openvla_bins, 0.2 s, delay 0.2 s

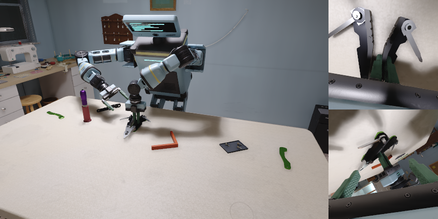R -272 -39 1313, 73 65 -20, 65 -57 50, 110. L -162 69 1265, 0 91 41, 98 7 -17, 8. Base. Camera 601, 0 -91 -40

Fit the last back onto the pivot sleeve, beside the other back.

128 128 128 128 128 128 255 128 129 127 128 128 128 0 128 128 128
